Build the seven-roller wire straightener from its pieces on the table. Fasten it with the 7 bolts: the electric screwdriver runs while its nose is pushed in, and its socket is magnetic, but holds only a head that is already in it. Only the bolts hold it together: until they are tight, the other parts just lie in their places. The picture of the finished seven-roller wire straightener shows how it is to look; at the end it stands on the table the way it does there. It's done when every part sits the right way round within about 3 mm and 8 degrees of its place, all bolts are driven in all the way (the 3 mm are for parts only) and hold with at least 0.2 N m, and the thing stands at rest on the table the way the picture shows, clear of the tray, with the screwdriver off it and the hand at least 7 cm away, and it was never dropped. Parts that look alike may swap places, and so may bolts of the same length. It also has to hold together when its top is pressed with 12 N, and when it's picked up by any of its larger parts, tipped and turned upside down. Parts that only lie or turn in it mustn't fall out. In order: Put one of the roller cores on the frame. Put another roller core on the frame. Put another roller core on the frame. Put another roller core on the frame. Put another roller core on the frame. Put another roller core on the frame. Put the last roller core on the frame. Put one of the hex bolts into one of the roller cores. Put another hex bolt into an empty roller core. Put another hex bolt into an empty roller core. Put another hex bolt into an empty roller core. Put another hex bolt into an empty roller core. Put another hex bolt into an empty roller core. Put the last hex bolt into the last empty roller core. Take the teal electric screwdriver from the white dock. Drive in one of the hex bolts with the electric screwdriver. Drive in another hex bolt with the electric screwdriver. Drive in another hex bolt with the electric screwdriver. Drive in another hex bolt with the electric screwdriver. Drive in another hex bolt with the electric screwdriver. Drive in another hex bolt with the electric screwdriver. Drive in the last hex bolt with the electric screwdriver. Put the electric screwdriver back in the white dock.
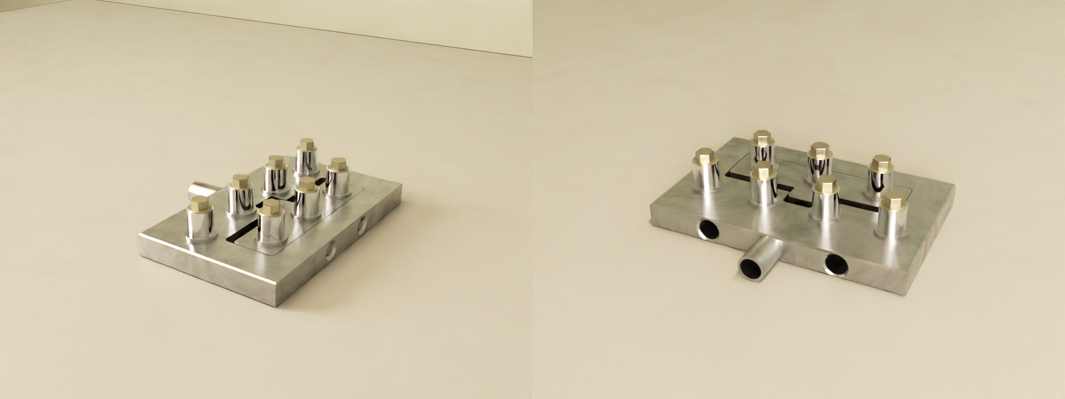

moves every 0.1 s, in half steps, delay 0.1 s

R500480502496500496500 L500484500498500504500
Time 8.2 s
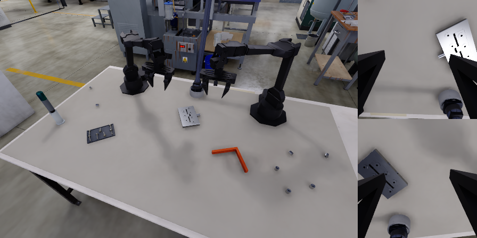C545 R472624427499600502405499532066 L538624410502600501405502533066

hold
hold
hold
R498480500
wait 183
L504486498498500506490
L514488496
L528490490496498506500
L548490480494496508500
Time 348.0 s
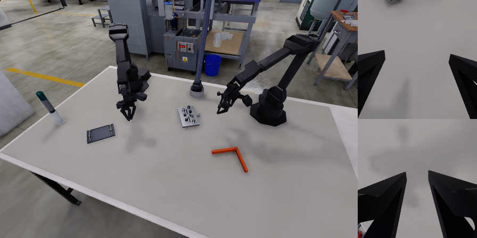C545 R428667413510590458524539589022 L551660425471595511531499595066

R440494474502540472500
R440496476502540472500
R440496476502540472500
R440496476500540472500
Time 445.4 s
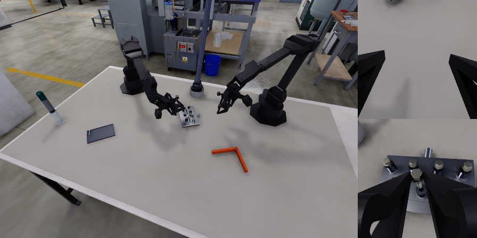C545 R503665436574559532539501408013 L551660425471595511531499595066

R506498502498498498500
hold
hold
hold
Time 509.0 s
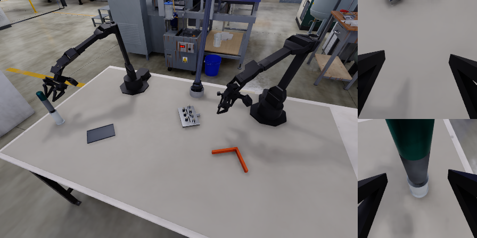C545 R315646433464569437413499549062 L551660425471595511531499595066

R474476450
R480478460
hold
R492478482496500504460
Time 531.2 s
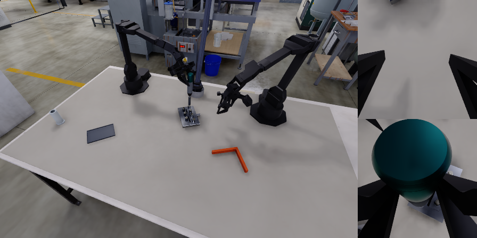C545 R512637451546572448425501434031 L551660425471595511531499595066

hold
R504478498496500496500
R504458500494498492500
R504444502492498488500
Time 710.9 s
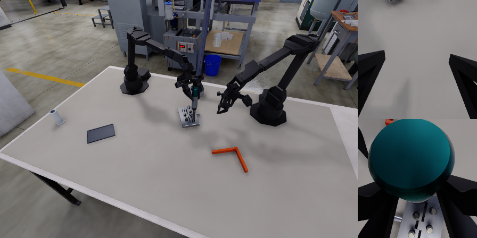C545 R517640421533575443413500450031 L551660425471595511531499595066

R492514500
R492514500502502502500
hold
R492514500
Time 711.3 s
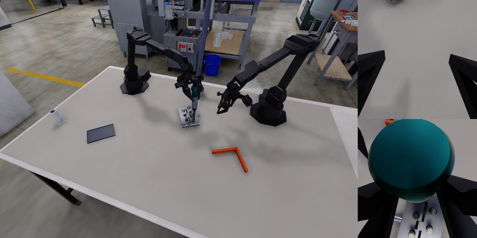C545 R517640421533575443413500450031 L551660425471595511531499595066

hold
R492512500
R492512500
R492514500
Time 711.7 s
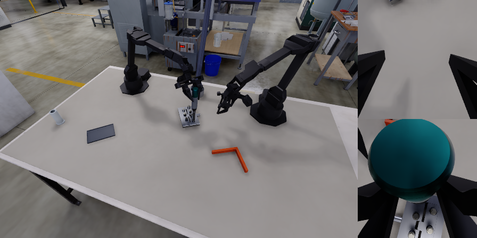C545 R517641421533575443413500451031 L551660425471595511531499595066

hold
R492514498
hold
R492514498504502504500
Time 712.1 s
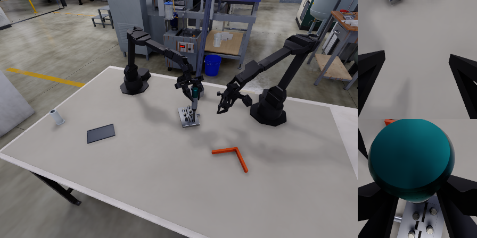C545 R517641421533575443413500450031 L551660425471595511531499595066

hold
R492516498
hold
R492516500
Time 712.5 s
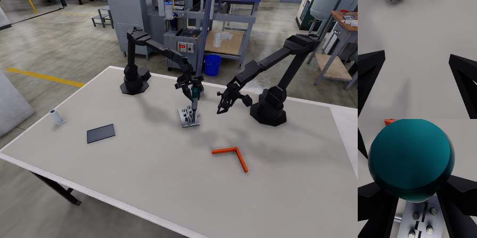C545 R517641421533575443413500450031 L551660425471595511531499595066

R492516500
R492518500
hold
hold
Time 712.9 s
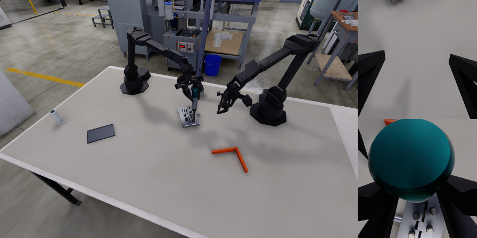C545 R517641421533575443413500451031 L551660425471595511531499595066

R492518500
R492520500
hold
R492522500
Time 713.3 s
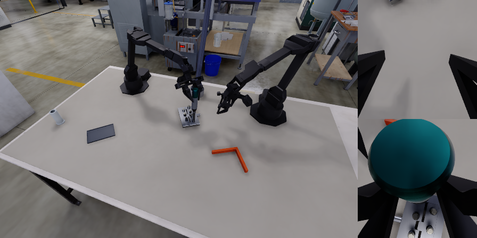C545 R517641421533575443413500450031 L551660425471595511531499595066

hold
hold
hold
R490522500
hold
R492520500
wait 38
R492514498
R496474494498502496500
R502434492492500490500
R502414492490500488500
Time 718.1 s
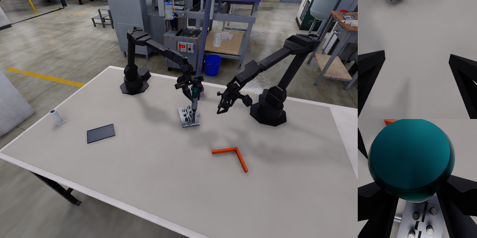C545 R517641421533575443413500450031 L551660425471595511531499595066

R500404492488500486500
R500396494
R498390494
R492384496
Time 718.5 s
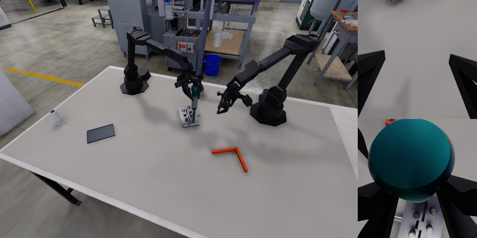C545 R517638421533575442413500450031 L551660425471595511531499595066

R484390498490500488500
R466404500492500490500
R450418500494502494500
R432426498494504494500
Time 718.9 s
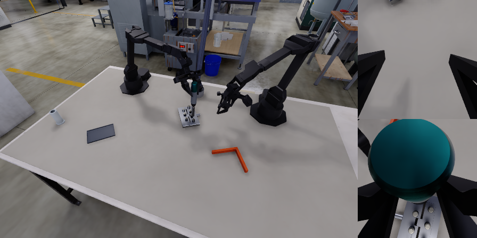C545 R515632422534574442414501450031 L551660425471595511531499595066

R420436498
R414436500494506494500
R410434500492506492500
R410436500492506492500
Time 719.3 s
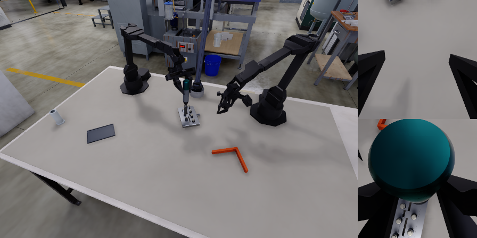C545 R504629422531576443412500452031 L551660425471595511531499595066

R410440500492506492500
R410442500492508492500
R410444500492508492500
R408442502490510492500
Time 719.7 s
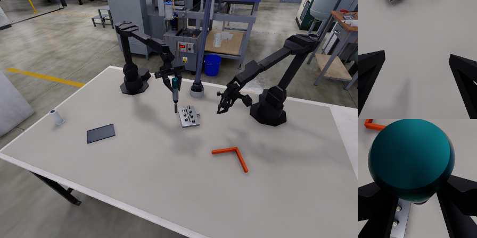C545 R491627422529576442411500455031 L551660425471595511531499595066

R408442500490510492500
R406442500488510492500
R406444500488510492500
R406446500488510492500
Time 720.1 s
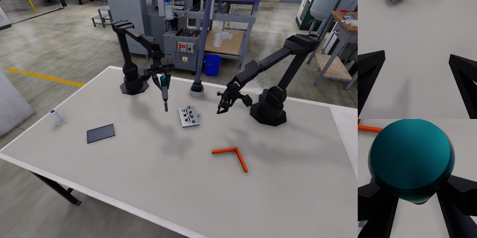C545 R477624422527575440409500459031 L551660425471595511531499595066

R408450500490512492500
R408454502492512494500
R408458502492514496500
R406460506492514496500
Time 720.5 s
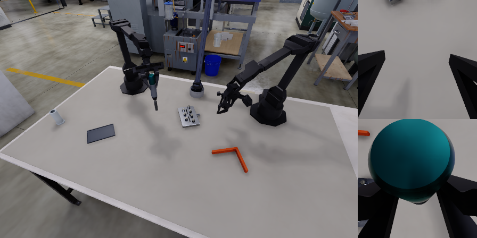C545 R463621422524574437406501465031 L551660425471595511531499595066

R406462508492514496500
R406462506492516496500
R408462504492516496500
R408464502492516496500
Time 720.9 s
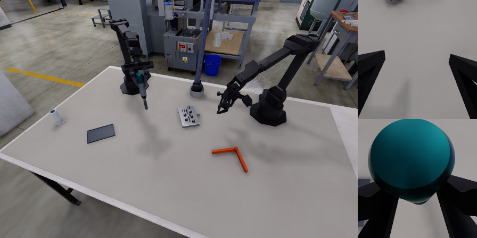C545 R450620423519574436404501472031 L551660425471595511531499595066

R406464504492516498500
R406464504492518498500
R406464506492518498500
R408464506490518498500
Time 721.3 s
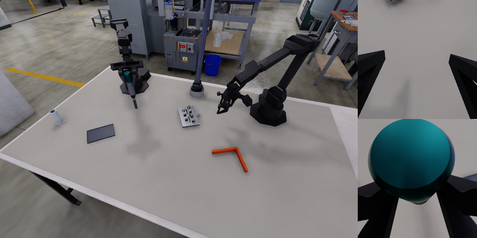C545 R436619423513574434402501481031 L551660425471595511531499595066

R406466506490520498500
R408466506490520498500
R408464506490520498500
R410458504490520500500
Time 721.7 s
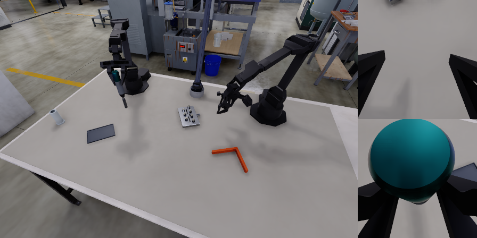C545 R422617423507573432400501491031 L551660425471595511531499595066

R410452500488520500500
R408458496490520500500
R406462494492520500500
R404462494492520500500
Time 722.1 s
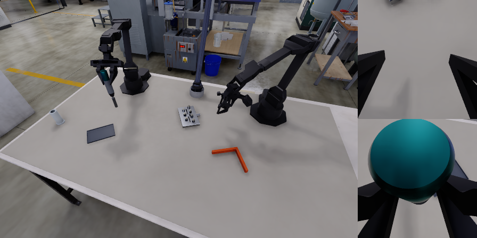C545 R408616424500573432400500501031 L551660425471595511531499595066

R404466496492520500500
R406468494492520502500
R406466494492520502500
R406466494492520502500
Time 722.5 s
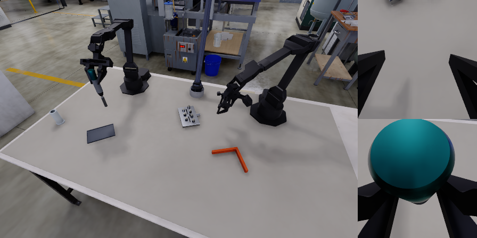C545 R394615424492574433401500512031 L551660425471595511531499595066

R406466496492520502500
R404466498492520502500
R406464498492518502500
R406462498492518502500
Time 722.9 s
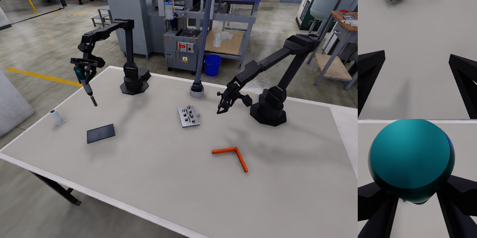C545 R380615424485574434402500522031 L551660425471595511531499595066

R406462500492516504500
R406464500492516504500
R406468502492516504500
R404470502492514502500
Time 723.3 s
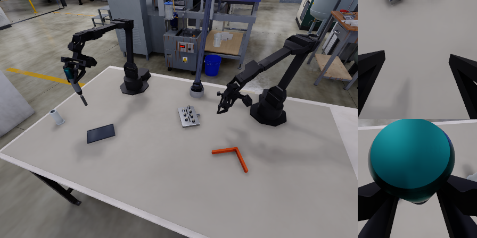C545 R366614424480574436405500530031 L551660425471595511531499595066

R404470502492514504500
R402470502494514504500
R404468500494514504500
R406470500492512504500
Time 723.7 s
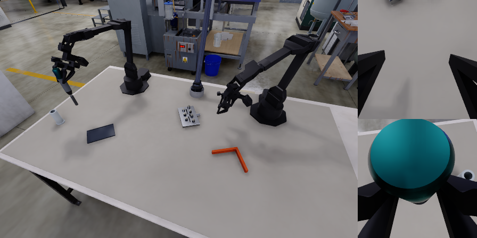C545 R351614425475574438407500537031 L551660425471595511531499595066

R406472500492510504500
R404472500492510506500
R404470500492510506500
R404468500490510506500
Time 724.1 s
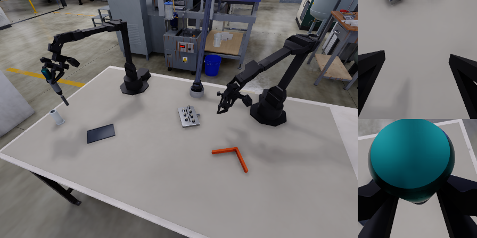C545 R338615426472574439409500542031 L551660425471595511531499595066

R404466500490508508500
R404466502490508508500
R408468502
R418472502490506508500
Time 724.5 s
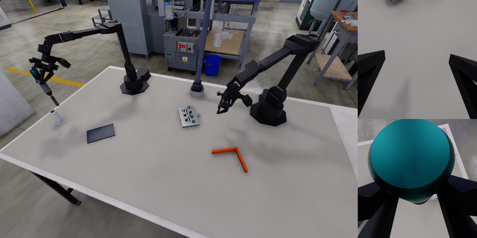C545 R324615426469573439411500545031 L551660425471595511531499595066

R430478500
R448490500492504508500
R466500500494504506500
R480500500
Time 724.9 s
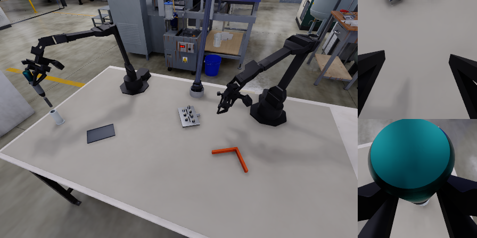C545 R314618426468573440412500547031 L551660425471595511531499595066

R490498500
R496496500
R496492502
hold
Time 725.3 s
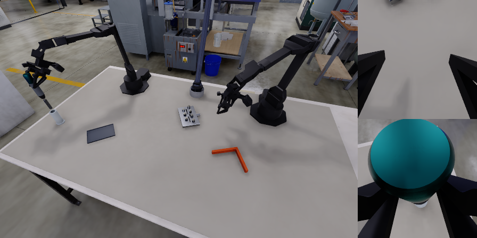C545 R313621426467572440412500548031 L551660425471595511531499595066

hold
hold
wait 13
R496480500
R496488500
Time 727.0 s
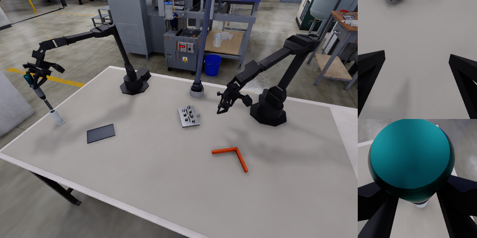C545 R313622426467573440412500548031 L551660425471595511531499595066

R494504500
R492522500494502504500
R492540500
R490554500
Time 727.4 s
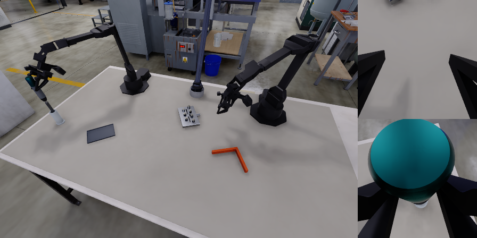C545 R313626426467572439412500548031 L551660425471595511531499595066

R492564500
R492566498
R494558498
R496546496496504506500
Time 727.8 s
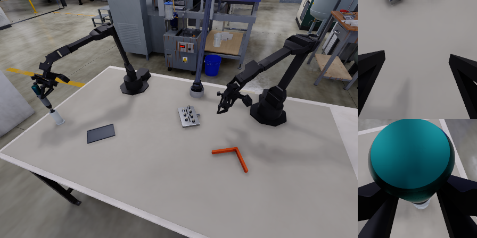C545 R312639426467572439412500548031 L551660425471595511531499595066

R496528496
R498512496
R500496492
R500488492496500504531
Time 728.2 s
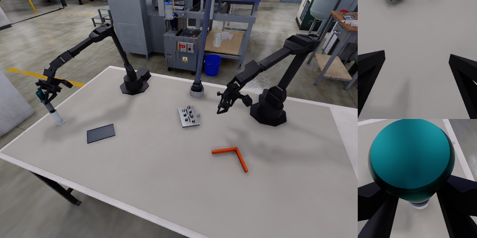C545 R312647426465572440413499549031 L551660425471595511531499595066

R500484492
hold
hold
hold
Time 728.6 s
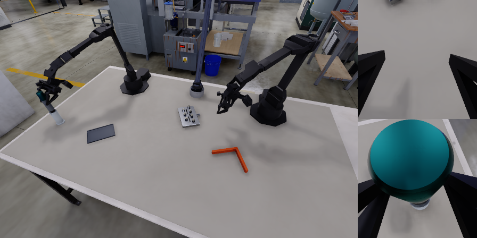C545 R312647426465572440413499549053 L551660425471595511531499595066

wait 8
R502474500496500504500
R504464510494500506500
R510458522
R516454536
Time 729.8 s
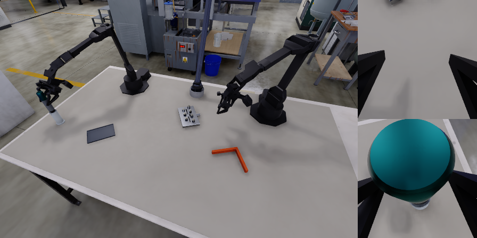C545 R312647426465572440413499549062 L551660425471595511531499595066

R520452552496502506500
R526456562
R528458564
R530462560
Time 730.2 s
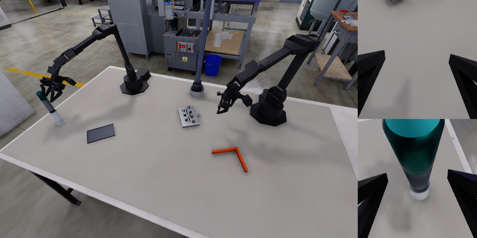C545 R316645432465572440413499549062 L551660425471595511531499595066

R524466548
R518470536
R510472524
hold
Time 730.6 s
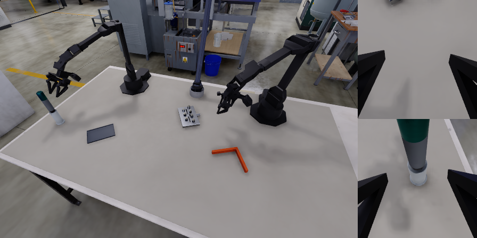C545 R320643440465572440413499549062 L551660425471595511531499595066

hold
hold
R498474504
hold
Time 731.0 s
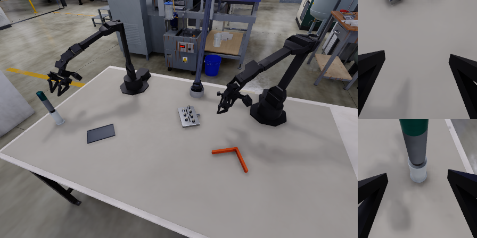C545 R321643441465572440413499549062 L551660425471595511531499595066

hold
hold
hold
hold
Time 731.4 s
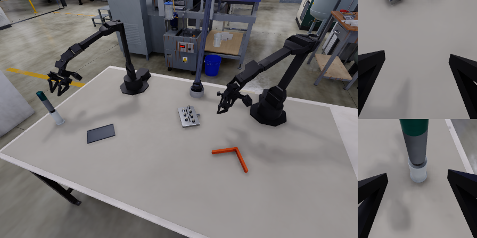C545 R321643441465572440413499549062 L551660425471595511531499595066

hold
hold
hold
hold
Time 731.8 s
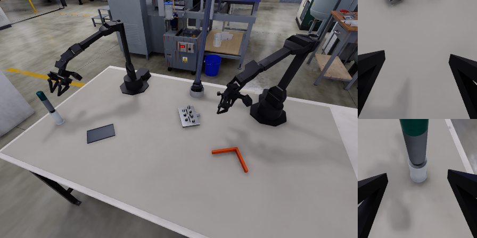C545 R321643441465572440413499549062 L551660425471595511531499595066

done
